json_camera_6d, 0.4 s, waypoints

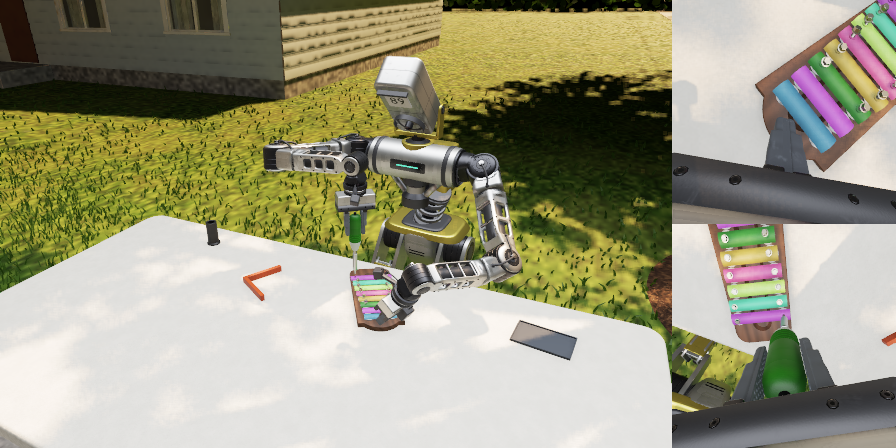R 57 19 1467, 2 90 43, -98 10 -16, 36. L 123 258 1327, -36 60 71, 72 -31 62, 0. Base. Camera 835, -2 -90 -43
{"right": {"position": [0.057, 0.019, 1.467], "rotation": [0.187, 0.425, -0.886, -0.982, 0.096, -0.161], "gripper": 0.036}, "left": {"position": [0.123, 0.258, 1.327], "rotation": [-0.594, -0.735, 0.326, 0.722, -0.308, 0.620], "gripper": 0.000}, "base": [0.000, 0.000, 0.000]}

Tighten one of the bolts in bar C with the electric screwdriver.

{"right": {"position": [0.057, 0.028, 1.471], "rotation": [0.187, 0.425, -0.886, -0.982, 0.097, -0.161], "gripper": 0.026}, "left": {"position": [0.123, 0.261, 1.328], "rotation": [-0.597, -0.733, 0.328, 0.721, -0.310, 0.620], "gripper": 0.000}, "base": [0.000, 0.000, 0.000]}
